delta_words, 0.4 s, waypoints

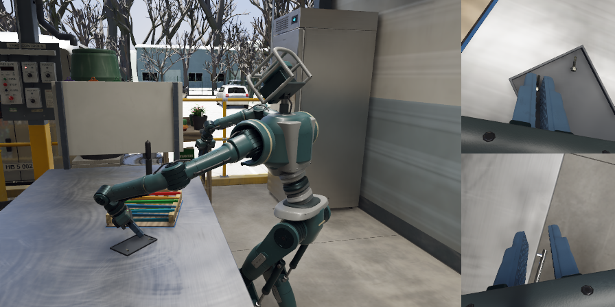R -162 470 1922, -23 93 30, 77 -1 64, 24. L -350 607 1218, 53 82 19, 34 0 -94, 7. Base. Camera 1387, 0 22 97, 100 -1 0

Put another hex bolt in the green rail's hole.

R right 0 L up 8 close 2 B500500500
